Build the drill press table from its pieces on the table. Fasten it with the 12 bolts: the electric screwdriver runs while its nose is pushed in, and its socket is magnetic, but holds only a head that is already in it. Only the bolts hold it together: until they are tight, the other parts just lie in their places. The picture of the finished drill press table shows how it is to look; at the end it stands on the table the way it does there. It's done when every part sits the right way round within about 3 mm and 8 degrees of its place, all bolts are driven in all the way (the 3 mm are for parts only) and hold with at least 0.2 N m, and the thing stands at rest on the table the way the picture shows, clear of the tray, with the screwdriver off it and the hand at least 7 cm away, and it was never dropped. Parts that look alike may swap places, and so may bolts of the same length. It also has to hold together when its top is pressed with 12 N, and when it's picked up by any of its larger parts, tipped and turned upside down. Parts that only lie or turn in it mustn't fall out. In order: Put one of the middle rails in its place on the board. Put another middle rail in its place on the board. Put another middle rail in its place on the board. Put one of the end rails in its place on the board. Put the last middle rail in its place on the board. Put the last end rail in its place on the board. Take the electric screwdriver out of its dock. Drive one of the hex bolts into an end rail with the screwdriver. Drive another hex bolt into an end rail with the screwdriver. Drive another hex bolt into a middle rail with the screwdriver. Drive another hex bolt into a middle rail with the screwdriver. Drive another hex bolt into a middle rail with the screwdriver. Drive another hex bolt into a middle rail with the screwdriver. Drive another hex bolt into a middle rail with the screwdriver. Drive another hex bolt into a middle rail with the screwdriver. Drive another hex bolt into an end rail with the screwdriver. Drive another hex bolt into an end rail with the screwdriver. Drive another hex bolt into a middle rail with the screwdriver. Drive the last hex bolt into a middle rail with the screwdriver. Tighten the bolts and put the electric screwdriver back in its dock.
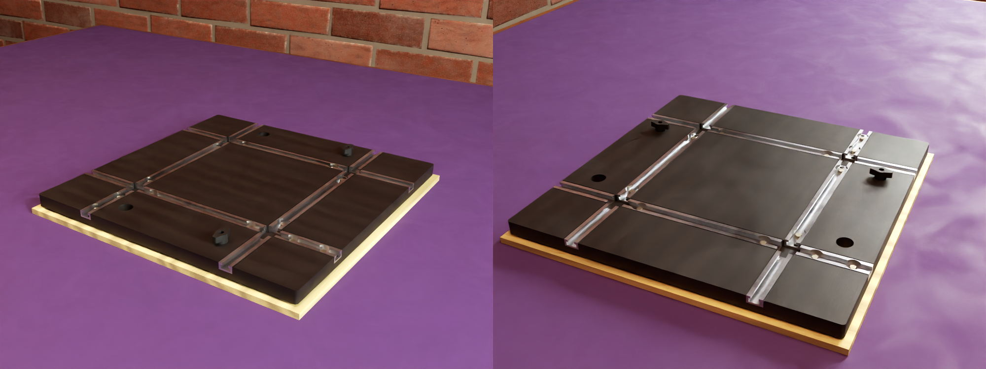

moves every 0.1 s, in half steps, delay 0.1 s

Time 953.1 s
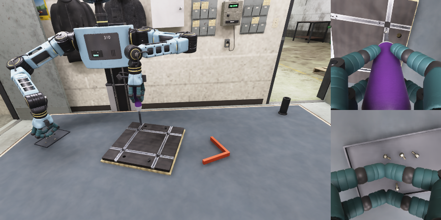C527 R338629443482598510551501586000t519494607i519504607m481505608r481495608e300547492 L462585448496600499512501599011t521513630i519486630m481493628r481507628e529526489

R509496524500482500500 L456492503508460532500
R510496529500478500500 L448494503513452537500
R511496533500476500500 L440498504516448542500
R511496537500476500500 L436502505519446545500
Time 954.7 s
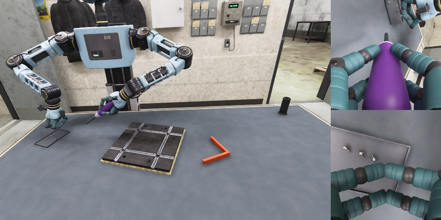C527 R343627459480598501512501599000t519494607i519504607m481505608r481495608e295545498 L415600451416554509454423544010t521512629i519486630m481493628r481507628e522546487

L408562509548478535500
L412556512541482529500
L424544513530488523500
L438532512519492514500
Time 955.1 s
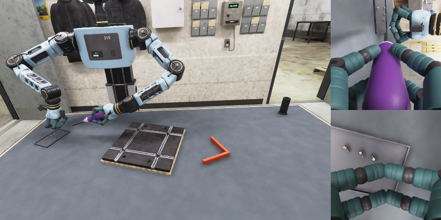C527 R343627459480598501512501599000t519494607i519504607m481505608r481495608e295545498 L400610451406533510468406514010t521512629i519486630m481493628r481507628e511563487

L459520510511494508500
L474510507
hold
L495500503
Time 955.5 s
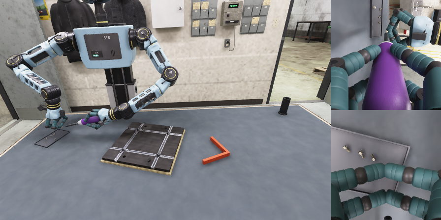C527 R343627459480598501512501599000t519494607i519504607m481505608r481495608e295545498 L391615453404526509474403504010t521512629i519486630m481493628r481507628e503570488

hold
hold
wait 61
R504498501
R508498502502500500500
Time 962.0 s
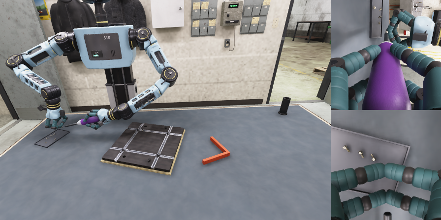C527 R343627459480598502512501599000t519494607i519504607m481505608r481495608e295545498 L391615453404526508474403504010t521512629i519486630m481493628r481507628e503570488

R512496502
R514496503504498499500
R514496503
R514496503504498499500
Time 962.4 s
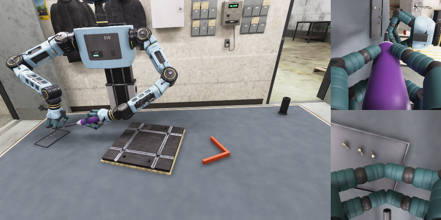C527 R344627459480598503512500599000t519494607i519504607m481505608r481495608e296545497 L391615453404526508474403504010t521512629i519486630m481493628r481507628e503570488

R512496501
R512496501
hold
R506498501
